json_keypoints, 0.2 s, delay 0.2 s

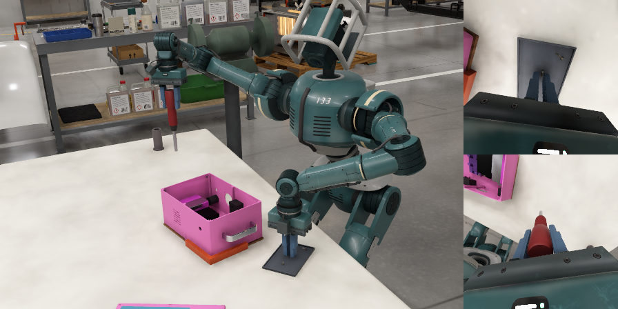R 420 -341 328, 1 2 -100, 50 -87 -1, 34. L 432 215 18, 0 0 -100, -30 95 1, 9. Base. Camera 1348 1114 833, -58 -72 -38, -76 64 -5
{"right": {"points": [417.9, -343.0, 447.8, 406.2, -317.3, 328.1, 432.9, -364.2, 327.6]}, "left": {"points": [432.7, 214.8, 138.1, 428.0, 229.2, 18.2, 436.6, 201.5, 18.0]}, "base": [0.0, 0.0, 0.000]}

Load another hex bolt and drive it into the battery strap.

{"right": {"points": [417.5, -342.7, 448.8, 414.1, -331.7, 328.9, 424.2, -349.4, 328.8]}, "left": {"points": [432.3, 215.6, 134.0, 429.0, 225.6, 14.1, 434.9, 206.6, 14.0]}, "base": [0.0, 0.1, 0.000]}
